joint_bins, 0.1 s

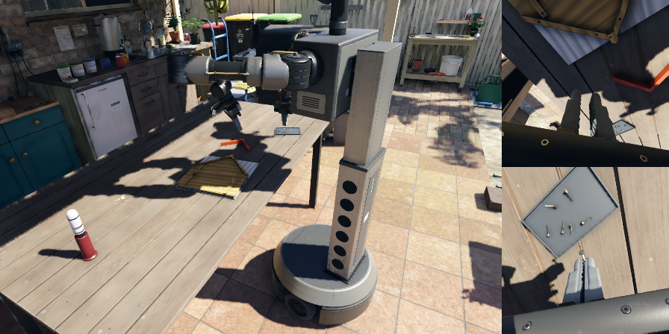R joints 88 24 -122 117 -65 -16 82, 409 -212 84, 1 -8 -100, -99 -15 0, 2. L joints 94 37 -106 119 -61 8 53, 419 166 195, -16 -29 -94, 88 -48 0, 13. Torso joints 785. Base. Camera -474 1141 767, 56 -65 -51, -78 -63 -4

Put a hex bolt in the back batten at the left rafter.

133 118 125 134 123 123 109 1 123 126 132 134 134 117 154 31 123 128 128 128
